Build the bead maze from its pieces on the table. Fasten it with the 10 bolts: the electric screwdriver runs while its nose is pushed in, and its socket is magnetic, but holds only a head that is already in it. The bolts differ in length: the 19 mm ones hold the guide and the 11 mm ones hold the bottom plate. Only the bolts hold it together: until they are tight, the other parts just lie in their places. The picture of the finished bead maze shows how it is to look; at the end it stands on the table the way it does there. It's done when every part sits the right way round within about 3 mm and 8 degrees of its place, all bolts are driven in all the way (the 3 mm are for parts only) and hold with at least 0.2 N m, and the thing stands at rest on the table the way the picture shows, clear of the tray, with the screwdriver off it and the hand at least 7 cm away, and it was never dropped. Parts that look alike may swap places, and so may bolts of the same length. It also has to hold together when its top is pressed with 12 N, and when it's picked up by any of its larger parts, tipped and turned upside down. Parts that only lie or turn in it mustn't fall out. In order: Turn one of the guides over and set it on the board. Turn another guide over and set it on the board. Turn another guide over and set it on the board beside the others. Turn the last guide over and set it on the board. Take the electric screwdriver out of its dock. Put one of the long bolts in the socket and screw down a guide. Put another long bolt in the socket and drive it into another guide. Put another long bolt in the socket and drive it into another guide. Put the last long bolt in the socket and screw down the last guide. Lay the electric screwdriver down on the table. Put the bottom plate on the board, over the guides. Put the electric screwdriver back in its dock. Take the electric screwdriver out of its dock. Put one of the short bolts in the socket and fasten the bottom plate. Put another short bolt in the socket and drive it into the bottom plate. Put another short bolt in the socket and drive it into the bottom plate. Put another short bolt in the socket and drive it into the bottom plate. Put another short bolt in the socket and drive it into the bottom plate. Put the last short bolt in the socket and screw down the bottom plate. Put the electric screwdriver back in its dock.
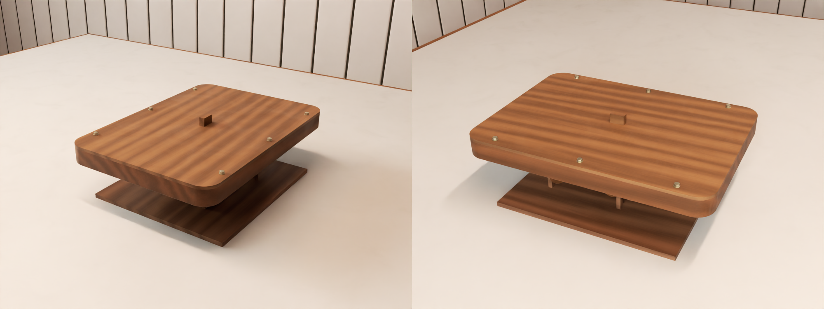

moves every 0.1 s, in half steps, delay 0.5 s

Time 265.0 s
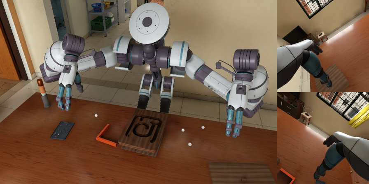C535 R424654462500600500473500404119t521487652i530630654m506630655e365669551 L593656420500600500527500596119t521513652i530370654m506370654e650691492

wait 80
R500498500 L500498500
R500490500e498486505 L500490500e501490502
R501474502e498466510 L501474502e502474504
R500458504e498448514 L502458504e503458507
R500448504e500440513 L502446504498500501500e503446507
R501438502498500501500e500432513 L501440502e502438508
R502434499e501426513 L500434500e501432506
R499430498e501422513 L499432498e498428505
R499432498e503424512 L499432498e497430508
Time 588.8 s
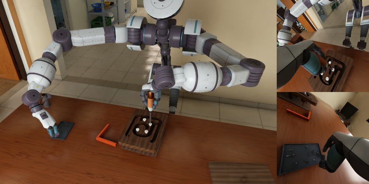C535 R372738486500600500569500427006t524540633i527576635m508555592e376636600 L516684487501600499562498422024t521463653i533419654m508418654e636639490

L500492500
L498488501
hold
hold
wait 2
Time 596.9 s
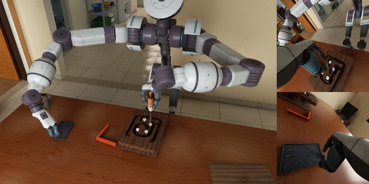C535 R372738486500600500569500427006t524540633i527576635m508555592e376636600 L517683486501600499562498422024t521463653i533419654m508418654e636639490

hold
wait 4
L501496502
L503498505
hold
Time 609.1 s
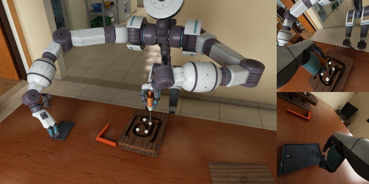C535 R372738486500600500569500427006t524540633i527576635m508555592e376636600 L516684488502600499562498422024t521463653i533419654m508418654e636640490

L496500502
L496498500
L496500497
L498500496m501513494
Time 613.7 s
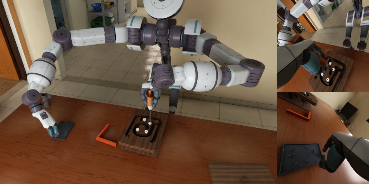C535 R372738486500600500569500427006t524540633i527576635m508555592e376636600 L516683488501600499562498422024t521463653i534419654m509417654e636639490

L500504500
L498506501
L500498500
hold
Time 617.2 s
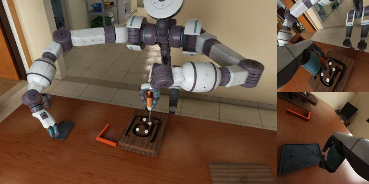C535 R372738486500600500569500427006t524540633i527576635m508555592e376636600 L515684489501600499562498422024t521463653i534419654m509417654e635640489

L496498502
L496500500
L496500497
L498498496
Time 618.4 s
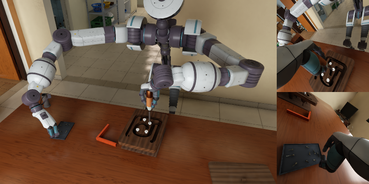C535 R372738486500600500569500427006t524540633i527576635m508555592e376636600 L515684488501600499562498422024t521463653i534419654m509417654e635640489

L495500504
L495500503
hold
L500500496
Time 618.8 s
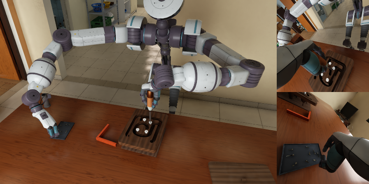C535 R372738486500600500569500427006t524540633i527576635m508555592e376636600 L516684489501600499562498422024t521463653i534419654m509417654e636640490

hold
hold
hold
hold
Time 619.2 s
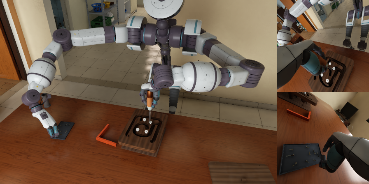C535 R372738486500600500569500427006t524540633i527576635m508555592e376636600 L515685489501600499562498422024t521463653i534419654m509417654e636641490

hold
hold
hold
hold
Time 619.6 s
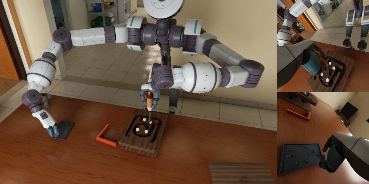C535 R372738486500600500569500427006t524540633i527576635m508555592e376636600 L515685489501600499562498422024t521463653i534419654m509417654e636641490

L500502500
L500506500
L502506499
L503502501501500502500
L506498493
L510496484
L511496482
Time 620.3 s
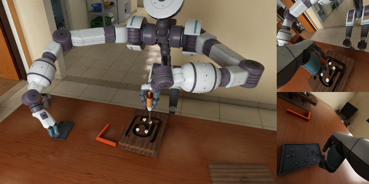C535 R372738486500600500569500427006t524540633i527576635m508555592e376636600 L515686489501600499562498422024t521463653i534419654m509417654e636641490

L508498485
L506498489
L504498489
L504500494
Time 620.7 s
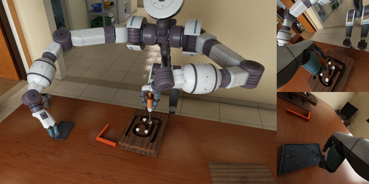C535 R372738486500600500569500427006t524540633i527576635m508555592e376636600 L516686488501600499562499422024t521463653i534419654m509417654e636642490

L505504496
L504508498
L504508498
L502506499
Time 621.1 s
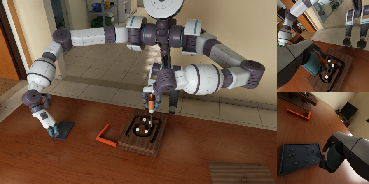C535 R372738486500600500569500427006t524540633i527576635m508555592e376636600 L518686485501600499562499422024t521463653i534419654m509417654e637642490

L501506497
L500506500
L500506500
L503504501
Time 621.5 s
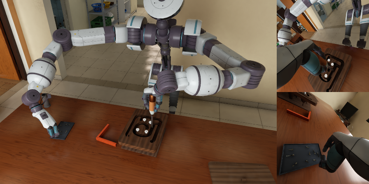C535 R372738486500600500569500427006t524540633i527576635m508555592e376636600 L519688484501600499562499422024t521463653i534419654m509417654e638642490

L504504498
hold
L502500499
L503498501
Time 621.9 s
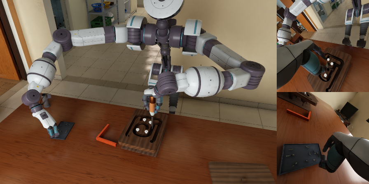C535 R372738486500600500569500427006t524540633i527576635m508555592e376636600 L519689484501600499562499422024t521463653i534419654m509417654e638643491

L504498500t504475492
hold
L502498499
Lt503475492
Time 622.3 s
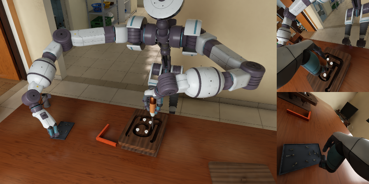C535 R372738486500600500569500427006t524540633i527576635m508555592e376636600 L519690483501600499562499422024t521463653i534419654m509417654e638644491

L498498501
L497498504
L497498504
hold
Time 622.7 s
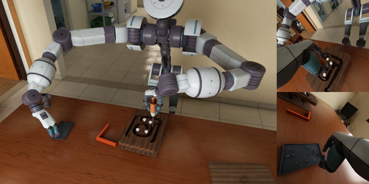C535 R372738486500600500569500427006t524540633i527576635m508555592e376636600 L520690483501600499562499422024t522463653i534419654m509417654e639644491

hold
L501498502
hold
hold
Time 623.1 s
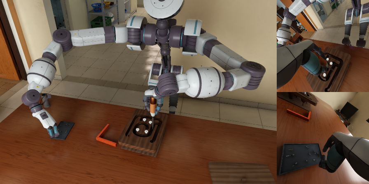C535 R372738486500600500569500427006t524540633i527576635m508555592e376636600 L520691484501600499562499422024t522463653i534419654m509417654e638644491

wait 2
Lt502475492
hold
L500498500
hold
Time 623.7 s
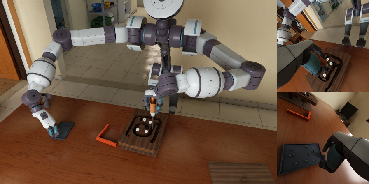C535 R372738486500600500569500427006t524540633i527576635m508555592e376636600 L520691484501600499562499422024t522463653i534419654m509417654e638644491

hold
hold
hold
hold
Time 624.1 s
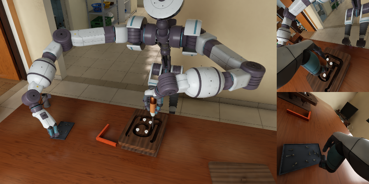C535 R372738486500600500569500427006t524540633i527576635m508555592e376636600 L520691484501600499562499422024t521463653i534419654m509417654e638644491

hold
hold
hold
hold
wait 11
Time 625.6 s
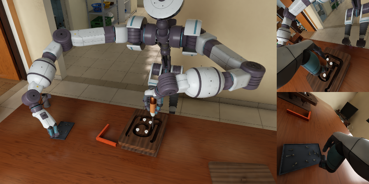C535 R372738486500600500569500427006t524540633i527576635m508555592e376636600 L520691484501600499562499422024t521463653i534419654m509417654e638644491

hold
hold
hold
hold
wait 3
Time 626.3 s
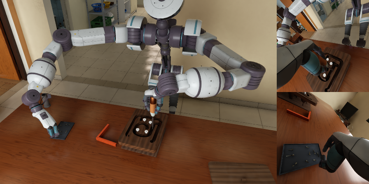C535 R372738486500600500569500427006t524540633i527576635m508555592e376636600 L520691484501600499562499422024t521463653i534419654m509417654e638644491

hold
hold
hold
hold
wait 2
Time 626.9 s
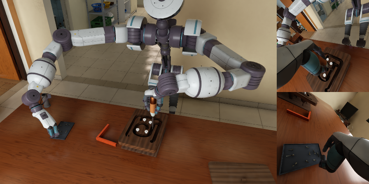C535 R372738486500600500569500427006t524540633i527576635m508555592e376636600 L520691484501600499562499422024t521463653i534419654m509417654e638644491

hold
hold
hold
hold
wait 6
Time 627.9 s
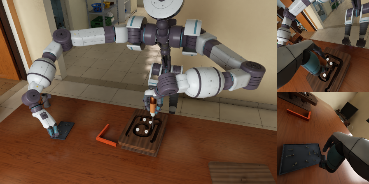C535 R372738486500600500569500427006t524540633i527576635m508555592e376636600 L520691484501600499562499422024t521463653i534419654m509417654e638644491

hold
hold
hold
hold
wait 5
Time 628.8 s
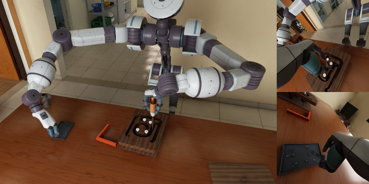C535 R372738486500600500569500427006t524540633i527576635m508555592e376636600 L520691484501600499562499422024t521463653i534419654m509417654e638644491

hold
hold
hold
hold
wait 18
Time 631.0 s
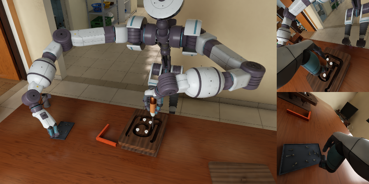C535 R372738486500600500569500427006t524540633i527576635m508555592e376636600 L520691484501600499562499422024t521463653i534419654m509417654e638644491

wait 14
L500496500
L500492500
L500488500
L500480500
L498474501
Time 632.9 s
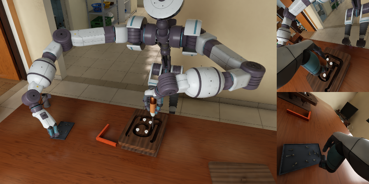C535 R372738486500600500569500427006t524540633i527576635m508555592e376636600 L520691484501600499562499422024t521463653i534419654m509417654e638644491

L498468501
L498470505
L498474510
L494482516
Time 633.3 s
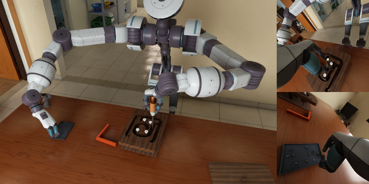C535 R372738486500600500569500427006t524540633i527576635m508555592e376636600 L520689484501600499562499422024t521463653i534419654m509417654e638644491

L492488521
L490494527503500501500
L490498527
L492502521
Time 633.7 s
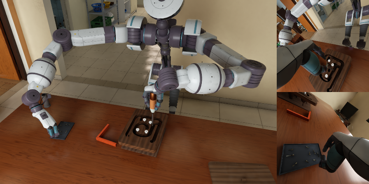C535 R372738486500600500569500427006t524540633i527576635m508555592e376636600 L519684484501600499562499422024t521463653i534419654m509417654e638641491

L495502513
L497500508
hold
hold
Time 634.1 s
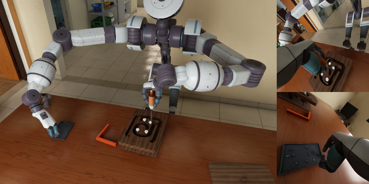C535 R372738486500600500569500427006t524540633i527576635m508555592e376636600 L518682489500600500562500422024t521463653i534419654m509417654e638640490

L500498500
hold
hold
hold
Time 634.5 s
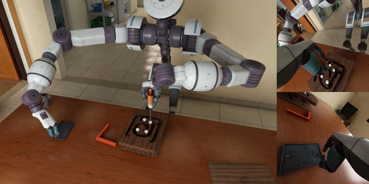C535 R372738486500600500569500427006t524540633i527576635m508555592e376636600 L517682491500600500562500422024t521463653i534419654m509417654e637641490

hold
hold
hold
hold
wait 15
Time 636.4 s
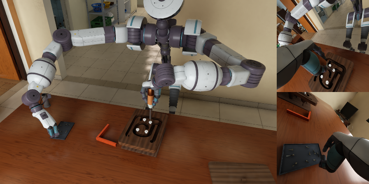C535 R372738486500600500569500427006t524540633i527576635m508555592e376636600 L517682491500600500562500422024t521463653i534419654m509417654e637641490

hold
hold
hold
hold
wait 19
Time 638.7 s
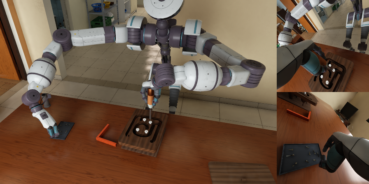C535 R372738486500600500569500427006t524540633i527576635m508555592e376636600 L517682491500600500562500422024t521463653i534419654m509417654e637641490

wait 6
L503500501
L503502501
L502504499
L500502500
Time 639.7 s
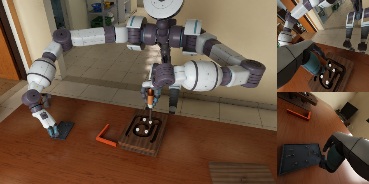C535 R372738486500600500569500427006t524540633i527576635m508555592e376636600 L517682491500600500562500422024t521463653i534419654m509417654e637641490

L500502500
L498502501
L500504500
L500504500
L500506500
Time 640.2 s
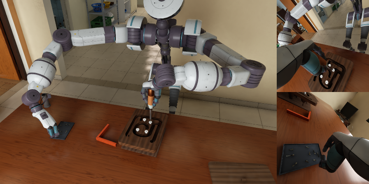C535 R372738486500600500569500427006t524540633i527576635m508555592e376636600 L517683491500600500562500422024t521463653i534419654m509417654e638641490

L500506500
L500506500
L500504500
L501502502
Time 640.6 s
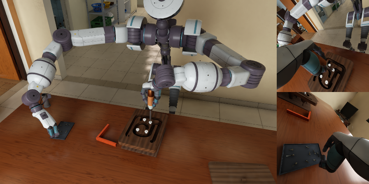C535 R372738486500600500569500427006t524540633i527576635m508555592e376636600 L517684491500600500562500422024t521463653i534419654m509417654e637642490

L501502502
L501502502
L500502500
L500502500
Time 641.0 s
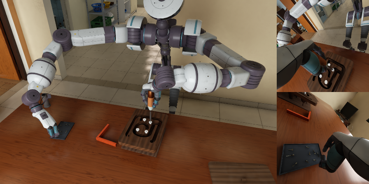C535 R372738486500600500569500427006t524540633i527576635m508555592e376636600 L517686491500600500562500422024t521463653i534419654m509417654e638643490

hold
L500498500
hold
hold
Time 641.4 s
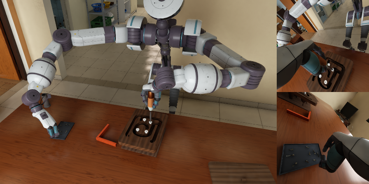C535 R372738486500600500569500427006t524540633i527576635m508555592e376636600 L517687491500600500562500422024t521463653i534419654m509417654e638643491

hold
hold
hold
hold
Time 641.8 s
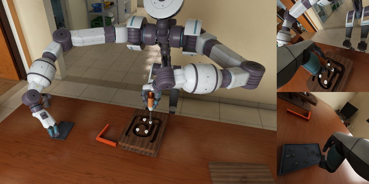C535 R372738486500600500569500427006t524540633i527576635m508555592e376636600 L517687491500600500562500422024t521463653i534419654m509417654e638643491

hold
hold
hold
hold
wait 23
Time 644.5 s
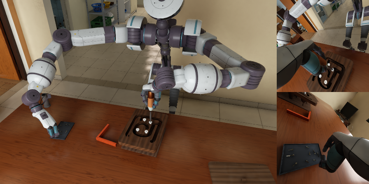C535 R372738486500600500569500427006t524540633i527576635m508555592e376636600 L517687491500600500562500422024t521463653i534419654m509417654e638643491

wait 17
L500496500
L502494499
L503494496
L504496494501500502500
L505498491
L505498491
L505498491
L503498492
L505498491
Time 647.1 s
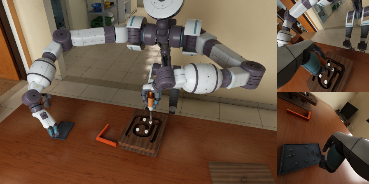C535 R372738486500600500569500427006t524540633i527576635m508555592e376636600 L517686491500600500562500422024t521463653i534419654m509417654e638643491

L505498491
L506498489t502475491
L505500491
L506504493
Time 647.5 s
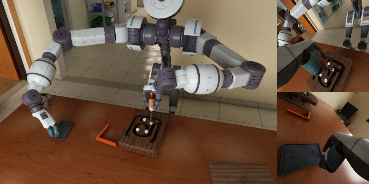C535 R372738486500600500569500427006t524540633i527576635m508555592e376636600 L518686489499600501562501422024t521463653i534419654m509417654e639643491

L504508498
L504508498
L504506498
L504504498
